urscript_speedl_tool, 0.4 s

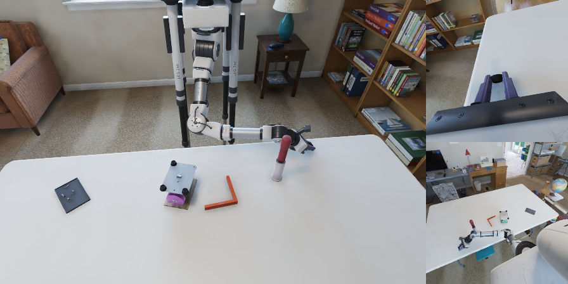R 454 822 838, 81 55 22, 26 1 -97, 24. Base. Camera 851, -1 69 73, 100 1 0

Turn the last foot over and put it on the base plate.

speedl(in_tool([-0.080, -0.040, -0.183, -0.30, -0.48, 0.24]), a=5)
rq_move(254)
set_base([0.000, 0.000, 0.000])
